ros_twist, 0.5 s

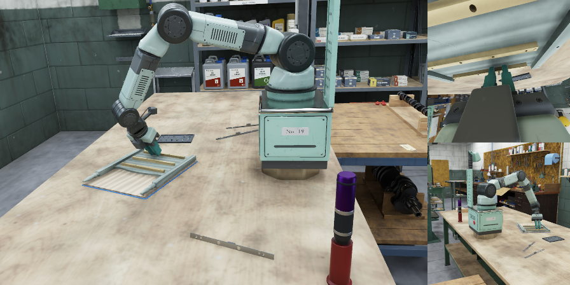R 480 -69 797, -20 -57 -80, 94 -34 0, 16. Camera 81 1213 1284, 13 -93 -33, -99 -12 -5

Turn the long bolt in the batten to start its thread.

twist: {linear: {x: -0.005, y: -0.013, z: 0.010}, angular: {x: 0.51, y: -0.18, z: 0.00}}
gripper: {position: 0.019}
